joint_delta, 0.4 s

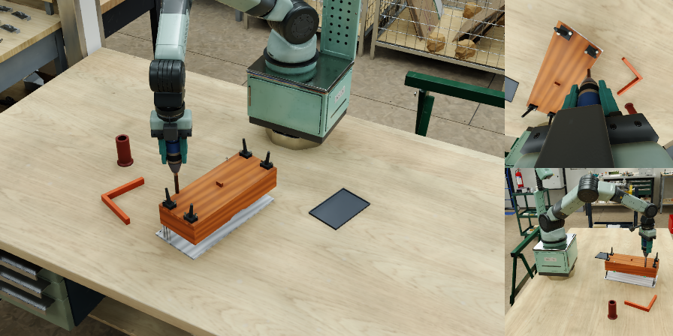R joints 35 52 50 87 -43 61 -6, 548 -80 231, 1 1 -100, 51 -86 0, 37. Camera 1664 733 1239, -70 -38 -61, -47 88 0

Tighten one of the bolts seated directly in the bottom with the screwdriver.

R498505497497501504501490
